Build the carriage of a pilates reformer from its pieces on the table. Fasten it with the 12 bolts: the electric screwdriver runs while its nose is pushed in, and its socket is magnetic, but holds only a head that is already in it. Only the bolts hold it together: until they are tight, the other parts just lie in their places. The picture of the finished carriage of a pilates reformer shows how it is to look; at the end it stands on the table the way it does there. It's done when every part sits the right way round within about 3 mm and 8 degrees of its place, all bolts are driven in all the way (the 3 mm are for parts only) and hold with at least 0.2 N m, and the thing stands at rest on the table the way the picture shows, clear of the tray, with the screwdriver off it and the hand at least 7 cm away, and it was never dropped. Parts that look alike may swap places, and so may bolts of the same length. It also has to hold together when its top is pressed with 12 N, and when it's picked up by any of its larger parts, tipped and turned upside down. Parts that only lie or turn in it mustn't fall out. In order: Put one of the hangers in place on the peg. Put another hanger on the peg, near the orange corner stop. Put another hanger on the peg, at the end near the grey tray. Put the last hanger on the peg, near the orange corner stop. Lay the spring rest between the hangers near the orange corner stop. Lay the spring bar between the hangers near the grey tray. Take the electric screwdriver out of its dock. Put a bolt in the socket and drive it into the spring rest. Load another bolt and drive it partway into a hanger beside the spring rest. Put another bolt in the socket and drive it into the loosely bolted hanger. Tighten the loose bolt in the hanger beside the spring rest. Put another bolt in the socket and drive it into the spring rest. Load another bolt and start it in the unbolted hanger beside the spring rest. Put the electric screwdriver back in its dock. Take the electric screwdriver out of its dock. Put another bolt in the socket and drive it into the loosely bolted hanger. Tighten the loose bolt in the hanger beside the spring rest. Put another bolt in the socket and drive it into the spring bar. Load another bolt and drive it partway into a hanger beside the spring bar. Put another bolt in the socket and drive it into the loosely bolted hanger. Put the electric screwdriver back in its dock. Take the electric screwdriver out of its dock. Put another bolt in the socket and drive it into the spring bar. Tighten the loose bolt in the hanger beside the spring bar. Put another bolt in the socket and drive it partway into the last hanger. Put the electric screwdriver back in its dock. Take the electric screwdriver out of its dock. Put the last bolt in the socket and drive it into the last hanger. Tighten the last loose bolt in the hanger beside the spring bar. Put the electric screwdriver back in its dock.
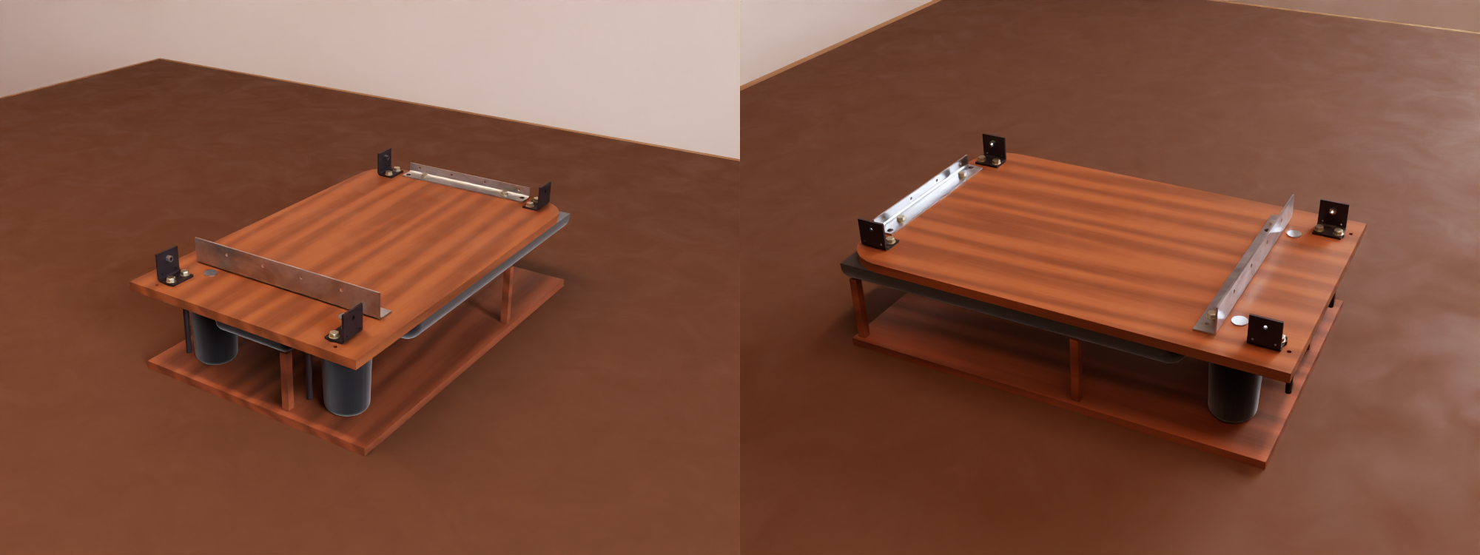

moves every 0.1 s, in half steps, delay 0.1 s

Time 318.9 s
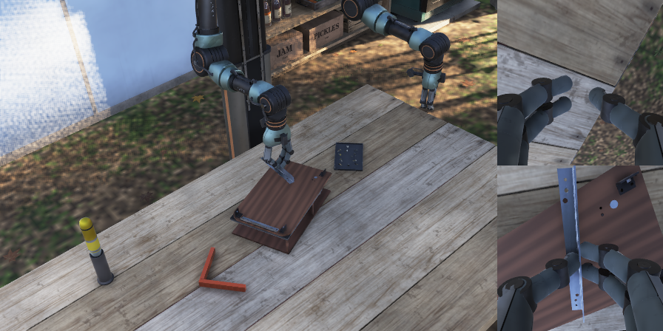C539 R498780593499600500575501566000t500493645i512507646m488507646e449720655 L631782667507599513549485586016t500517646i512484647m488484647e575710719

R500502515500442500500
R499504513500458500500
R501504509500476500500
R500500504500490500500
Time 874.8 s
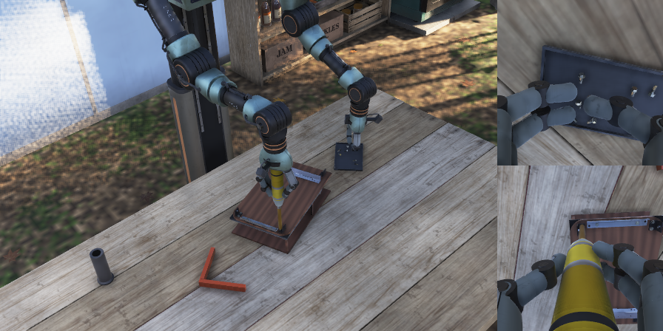C539 R498758536501600499413502550023t500480645i512519646m488522646e445695597 L564808647492599506500506400006t500512629i512489631m488489631e523708693

hold
hold
hold
hold
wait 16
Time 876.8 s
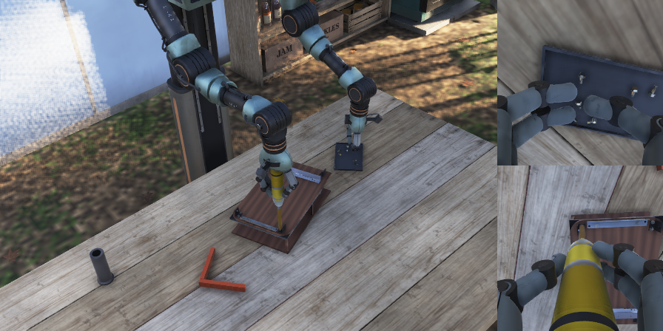C539 R498758536501600499413502550023t500480645i512519646m488522646e445695597 L564808647492599506500506400006t500512629i512489631m488489631e523708693

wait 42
R497494501
R497492501
R499492502
hold
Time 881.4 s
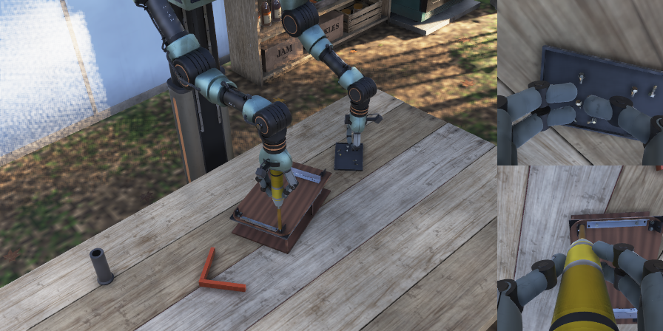C539 R498757536501600499413502550023t500480645i512519646m488522646e445695597 L564808646492599506500506400006t500512629i512489631m488489631e523708693

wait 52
R497496501
hold
R497496501
R497498503
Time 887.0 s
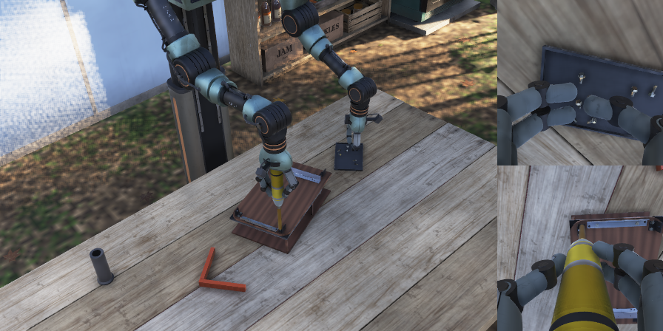C539 R498758536501600499413502550023t500480645i512519646m488522646e445695597 L564808647492599506500506400006t500512629i512489631m488489631e523708693

hold
R498498504
R499498502
hold
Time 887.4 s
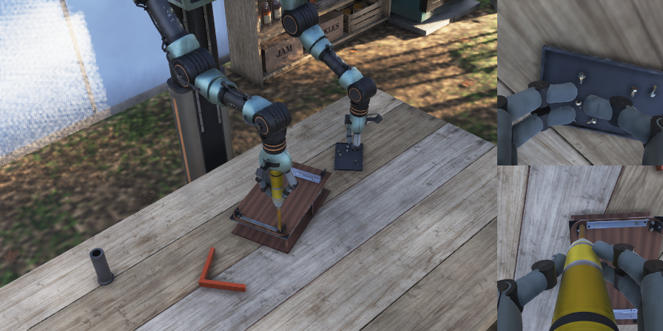C539 R498758536501600499413502550023t500480645i512519646m488522646e445695597 L564808647492599506500506400006t500512629i512489631m488489631e523708693

hold
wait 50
R497498501
R497500501
R499500502
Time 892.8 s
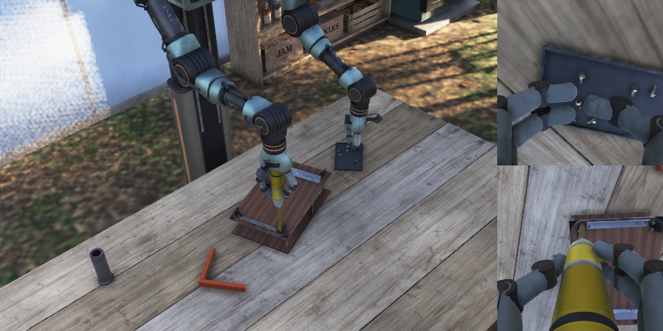C539 R498759536501600499413502550023t500480645i512519646m488522646e445695597 L564808647492599506500506400006t500512629i512489631m488489631e523708693

hold
R498498504
hold
hold
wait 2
